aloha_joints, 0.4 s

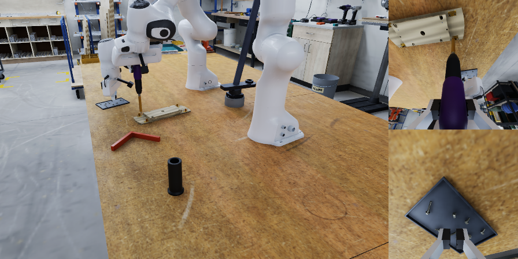R joints 26 29 -11 130 15 22 27, 570 -243 39, -1 0 -100, 41 91 -1, 8. L joints 13 5 27 135 35 28 -76, 482 -4 228, 4 -42 -91, 100 8 0, 34. Camera 692 1173 509, -33 -84 -44, -93 37 0
[0.221, 0.089, 0.466, 2.348, 0.612, 0.483, -1.320, 0.43, 0.453, 0.499, -0.197, 2.277, 0.254, 0.392, 0.468, 0.10]

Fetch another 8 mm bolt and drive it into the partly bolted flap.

[0.222, 0.086, 0.465, 2.347, 0.604, 0.486, -1.311, 0.00, 0.453, 0.505, -0.197, 2.277, 0.256, 0.380, 0.470, 0.11]
